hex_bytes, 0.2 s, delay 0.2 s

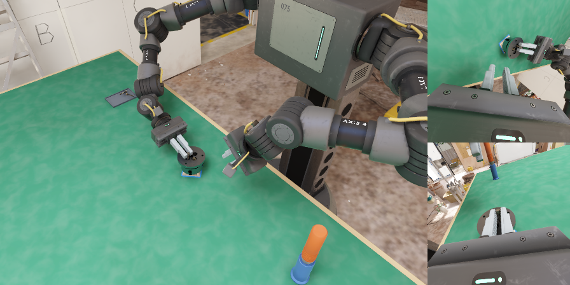R -86 740 697, 62 26 -75, -78 2 -63, 11. L 43 649 586, -35 82 45, -51 -57 64, 18. Base. Camera 827, 0 71 71, 100 0 0

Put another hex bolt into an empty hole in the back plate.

7EE7FF80280886B812FF6800800800800800800D55800800800
